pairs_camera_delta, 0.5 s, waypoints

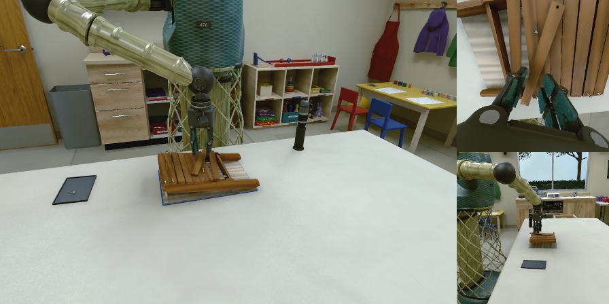R -90 -14 956, -2 89 46, -99 -7 9, 33. Base. Camera 517, 2 -89 -45

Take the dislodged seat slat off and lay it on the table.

position x=-1 y=+10 z=+4 rotation rx=-0.5 ry=+0.0 rz=+0.0 | base forward=+0 left=+0 turn_left=+0.0
